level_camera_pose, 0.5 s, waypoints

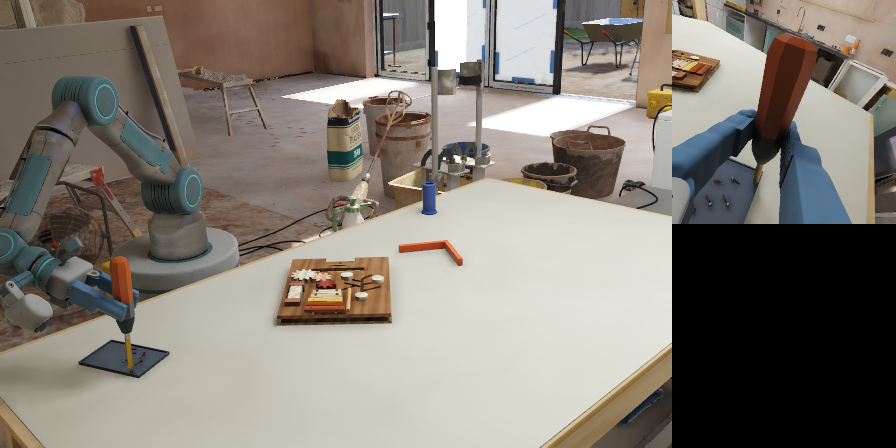R -419 570 1187, 88 37 -29, -30 -3 -95, 33. Base. Camera 713, -2 34 94, 100 5 0
R395642547588537471470497405033 B500500500

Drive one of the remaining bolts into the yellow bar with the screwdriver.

R399642556589546506520473406020
